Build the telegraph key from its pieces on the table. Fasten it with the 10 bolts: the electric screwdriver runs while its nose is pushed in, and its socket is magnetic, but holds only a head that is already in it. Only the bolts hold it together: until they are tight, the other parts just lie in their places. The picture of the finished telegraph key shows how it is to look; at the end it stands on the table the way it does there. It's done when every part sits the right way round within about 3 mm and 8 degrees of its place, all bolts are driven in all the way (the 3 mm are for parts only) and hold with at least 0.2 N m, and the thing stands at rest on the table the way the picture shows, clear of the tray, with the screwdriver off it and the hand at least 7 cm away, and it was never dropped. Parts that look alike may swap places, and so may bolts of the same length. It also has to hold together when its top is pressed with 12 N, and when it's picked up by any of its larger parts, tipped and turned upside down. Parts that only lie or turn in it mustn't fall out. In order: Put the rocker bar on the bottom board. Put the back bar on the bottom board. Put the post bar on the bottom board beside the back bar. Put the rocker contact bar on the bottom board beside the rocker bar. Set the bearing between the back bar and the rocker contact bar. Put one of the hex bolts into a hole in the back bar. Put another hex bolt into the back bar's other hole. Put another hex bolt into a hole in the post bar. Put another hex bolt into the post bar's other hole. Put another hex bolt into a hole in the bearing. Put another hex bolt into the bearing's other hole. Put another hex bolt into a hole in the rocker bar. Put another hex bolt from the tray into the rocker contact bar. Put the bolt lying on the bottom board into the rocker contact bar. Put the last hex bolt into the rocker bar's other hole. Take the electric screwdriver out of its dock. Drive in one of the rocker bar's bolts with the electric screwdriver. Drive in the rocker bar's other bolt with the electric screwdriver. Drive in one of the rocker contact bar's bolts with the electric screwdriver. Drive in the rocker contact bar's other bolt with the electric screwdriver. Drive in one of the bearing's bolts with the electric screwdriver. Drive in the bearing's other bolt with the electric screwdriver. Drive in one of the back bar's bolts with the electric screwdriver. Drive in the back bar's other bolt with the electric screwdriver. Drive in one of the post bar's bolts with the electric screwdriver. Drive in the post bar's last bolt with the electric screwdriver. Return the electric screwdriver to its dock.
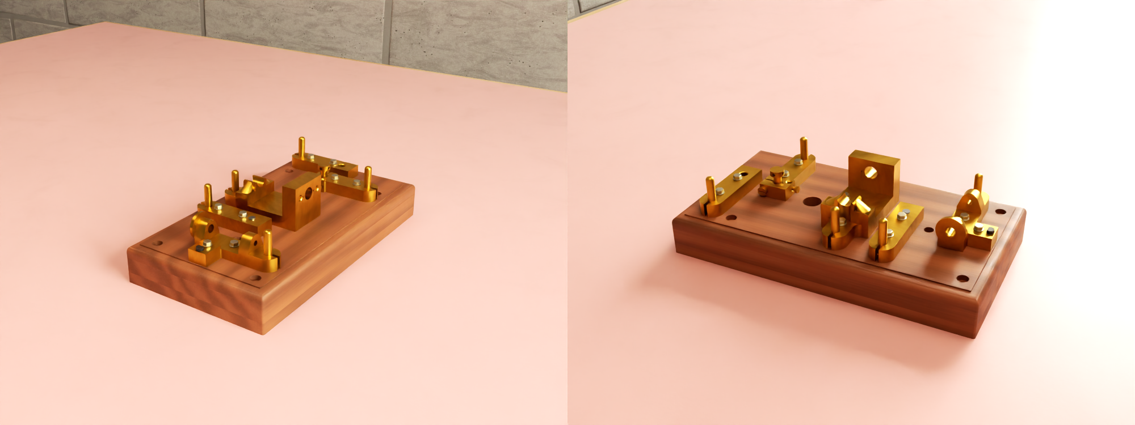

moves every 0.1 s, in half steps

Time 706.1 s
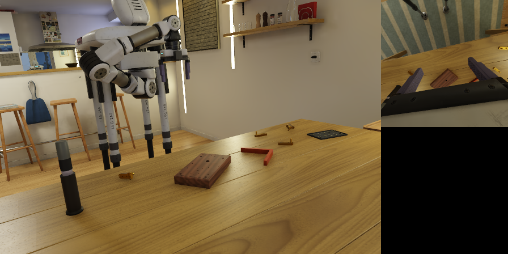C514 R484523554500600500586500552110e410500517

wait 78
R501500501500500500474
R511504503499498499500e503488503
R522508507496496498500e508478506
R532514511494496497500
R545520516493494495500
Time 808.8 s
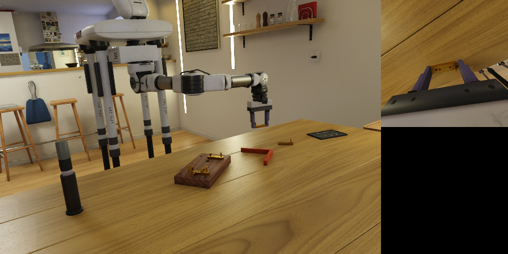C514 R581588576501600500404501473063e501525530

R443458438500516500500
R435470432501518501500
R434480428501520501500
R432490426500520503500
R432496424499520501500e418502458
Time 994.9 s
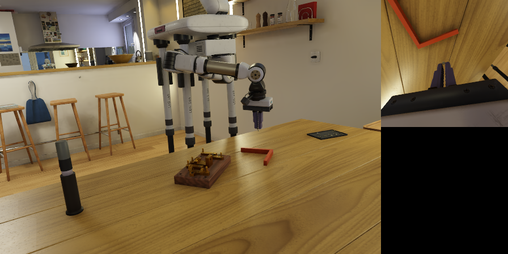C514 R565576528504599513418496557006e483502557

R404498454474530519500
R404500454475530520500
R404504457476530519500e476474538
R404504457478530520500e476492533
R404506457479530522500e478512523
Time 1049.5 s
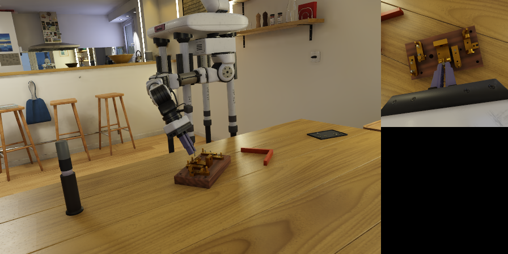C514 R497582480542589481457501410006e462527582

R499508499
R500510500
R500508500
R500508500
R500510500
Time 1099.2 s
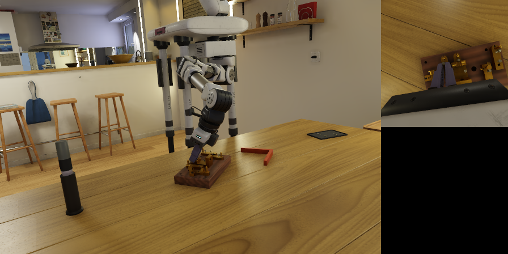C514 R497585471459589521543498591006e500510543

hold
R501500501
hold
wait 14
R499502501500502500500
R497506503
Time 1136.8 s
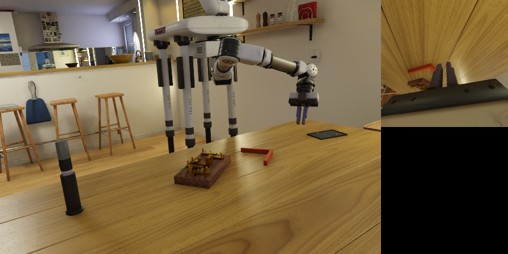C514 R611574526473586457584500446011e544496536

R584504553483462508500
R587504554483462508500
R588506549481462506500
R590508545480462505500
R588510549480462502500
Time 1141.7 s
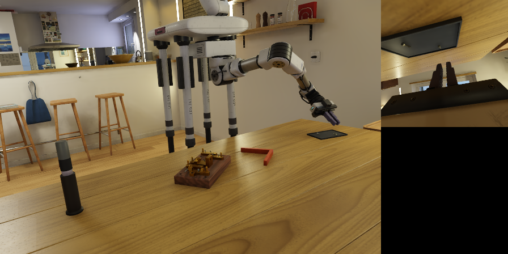C514 R666587559524556421596500529011e597504552

R496520501
R497532500
R500536500
R500530500
R500522500
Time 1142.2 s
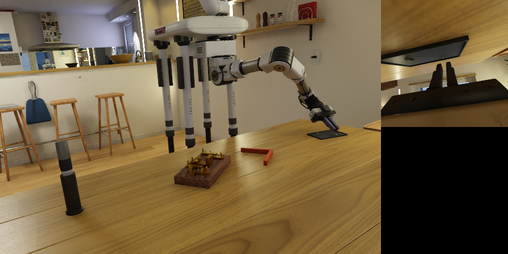C514 R665594559525556421595500530011e599508552

R500516500
R500512500
R500508500
hold
R499502501
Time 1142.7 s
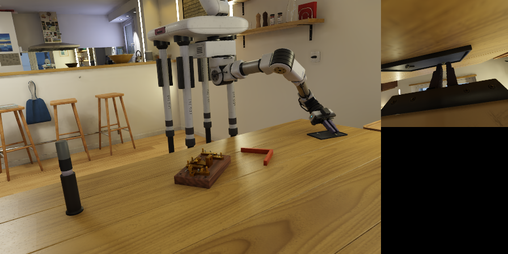C514 R665597559525556421595500530011e600510552

R499502501500500500497
hold
R500500500500500500507
hold
hold
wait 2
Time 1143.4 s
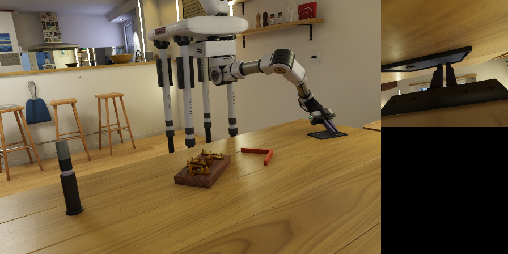C514 R665597559525556421595500530008e600511552

R500500500500500500497
hold
hold
hold
hold
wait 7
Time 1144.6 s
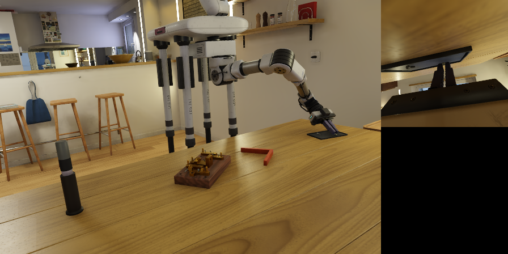C514 R665597559525556421595500530006e600511552

Re519462526
hold
hold
hold
hold
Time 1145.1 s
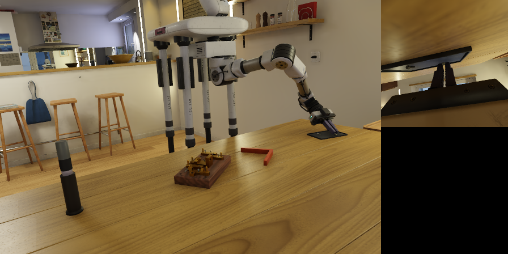C514 R665597559525556421595500530006e602506556

hold
hold
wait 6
R500490500
R500476500
R500464500
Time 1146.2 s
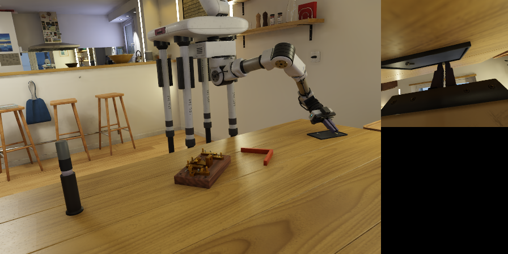C514 R665595559525556421595500530006e601504555

R497458500501502501500e479482486
R481452491508504503500e455488465
R459452478518510505500
R438454467525514507500e409476450
R428460463532516509500e389492441
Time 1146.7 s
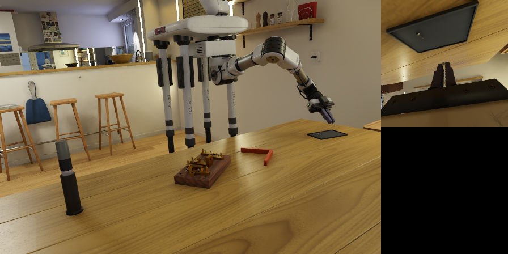C514 R657582555518566427597500524006e587498547

R420470457536520507500
R416476458538520506500
R414482459539520505500e377494469
R414488459539520505500
R417492456538520503500
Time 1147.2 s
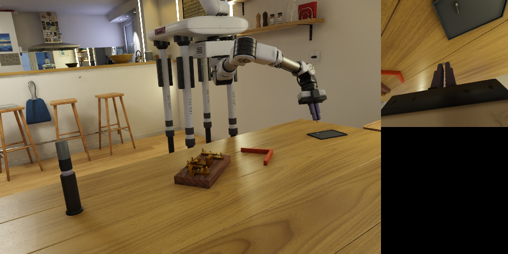C514 R634576544502589454600500506006e554496536

R420492457538520500500
R419492455540520499500
R417494456538520498500
R418492458537520496500
R418490458537520496500
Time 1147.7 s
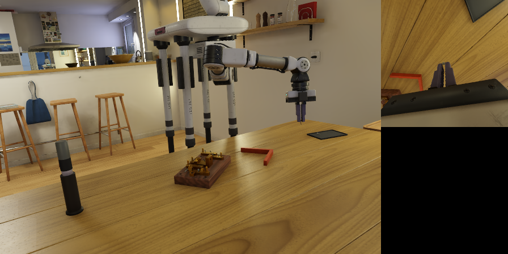C514 R612574532499599488599500487006e523501536

R417490456537520496500
R417492456537518493500
R416494458536518492500
R417494459534520490500
R424494464532518490500e446526524
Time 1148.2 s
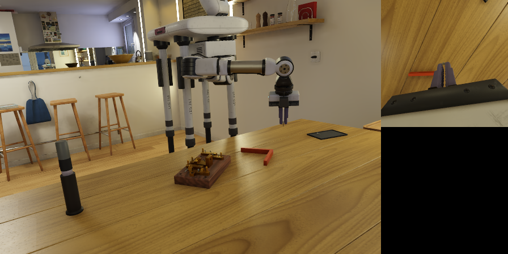C514 R591571522506598519596500471006e501511542

R428494468530516491500
R439494472526514493500
R453494475520510492500
R467498484513508494500
R478498490507506496500
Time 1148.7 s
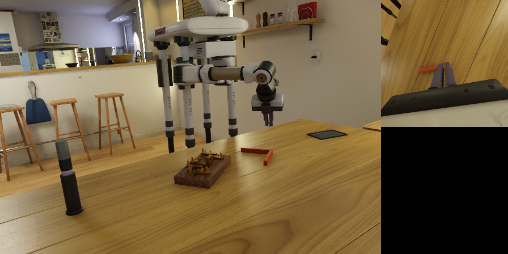C514 R574570514519589541591500458006e493516547

R487500495504502499500
hold
hold
hold
hold
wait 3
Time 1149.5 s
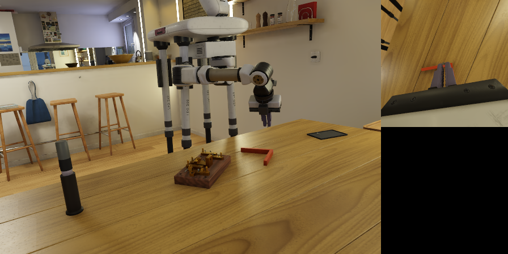C514 R573570513520589542591500458006e492517547

B500497500
B500492500
B500487500
B500482500
B500478500
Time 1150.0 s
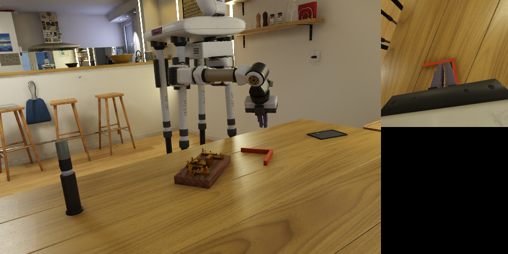C514 R567570510519589542591500458006e488517544

R500500500 B500475500
B500471499
B500467499
B501465500
B501462500
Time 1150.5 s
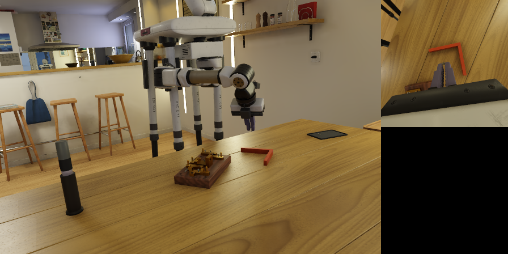C514 R554570502520589542590500457006e474517536

B500460500
B500458500
B500458499
B500457499
B500457500
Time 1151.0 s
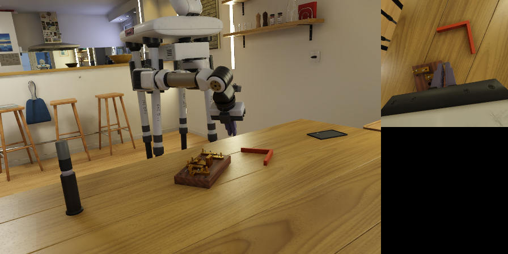C514 R535570490520589542590500457006e454517524

B501457500
B501458500
B500459499
B500461499
B500464500
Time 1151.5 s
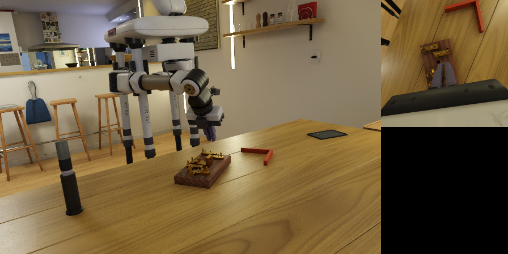C514 R513570477520589542590500457006e435517512

B500467500
B500470500
B500473500
B500477500
B500481500
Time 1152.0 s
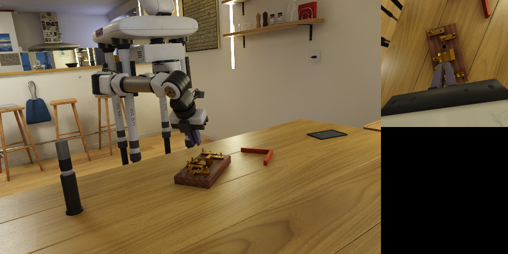C514 R501570469520589542590500457006e421517504

B500485500
B500490500
B500495499
hold
hold
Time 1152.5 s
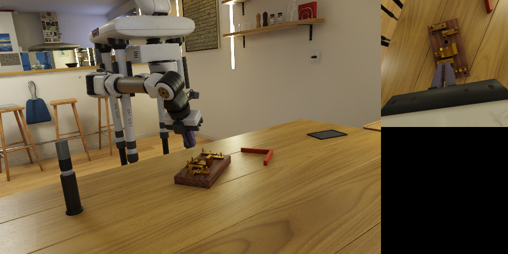C514 R497570467520589542590500457006e417517501

hold
hold
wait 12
R500508500
R503518500
R504530502
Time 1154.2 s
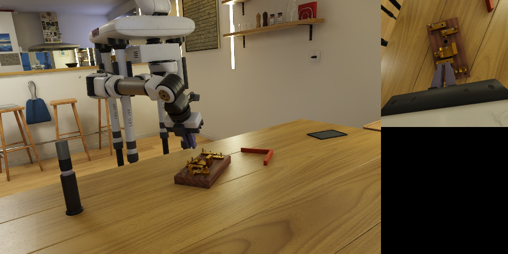C514 R498572467520588542590500457006e417518501

R506542503
R507548505
R507550505
R506540503
R504526502
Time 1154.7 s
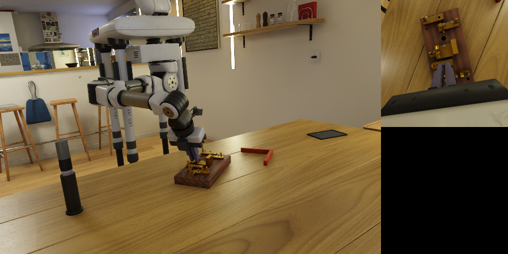C514 R499584468520588542590500457006e418524500

R503514500
hold
hold
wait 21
R500500500499498501500
R500502500
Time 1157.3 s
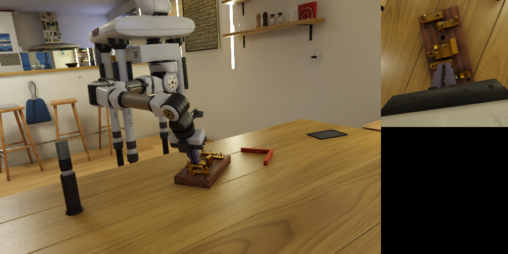C514 R500585468520589542590500457006e418525500

R500504500
R500506500
R500506500
hold
R501504499
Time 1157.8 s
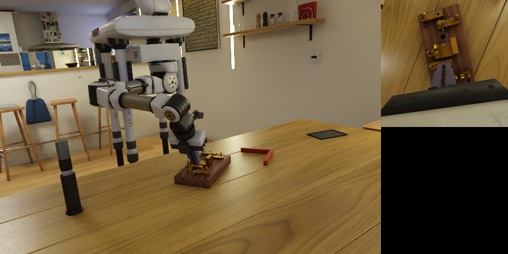C514 R500586468519589542591501458006e418526500

hold
R500504500
R499504501
R500506500
R500506500
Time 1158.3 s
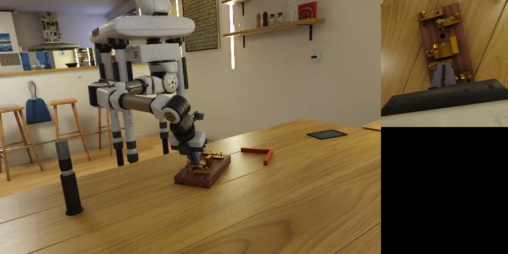C514 R500587468519589542591500458006e418526500

R500506500
R500508500
R500506500
hold
R500500500
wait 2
